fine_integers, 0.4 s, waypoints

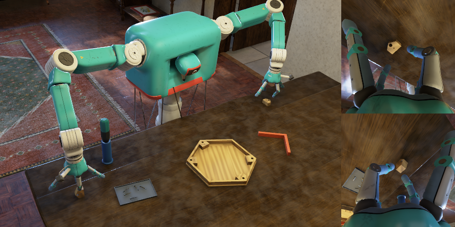R 305 -678 83, 1 0 -100, -96 29 -1, 26, tips 0 -20 123, 96 0 109, 0 20 123, -92 0 112. L 306 420 82, 0 0 -100, 99 -15 0, 54, tips 0 34 123, 92 0 112, 0 -34 123, -90 0 114. Base. Camera 1243 -1044 1104, -62 53 -58, 62 78 4
30470,-67826,8289,-18696,25197,-89,2602,0,-1990,12349,9587,0,10868,0,1951,12336,-9186,0,11232,30575,42046,8158,23869,20426,-59,5409,0,3380,12335,9216,0,11207,0,-3369,12324,-8975,0,11401,0,0,0

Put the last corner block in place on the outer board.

30474,-67824,8288,-18692,25194,-90,2651,0,-2000,12349,9597,0,10850,0,1986,12349,-9535,0,10902,29535,42303,1810,23870,20425,-60,5419,0,3338,12331,9607,0,10817,0,-3341,12316,-9383,0,11036,5,0,-6
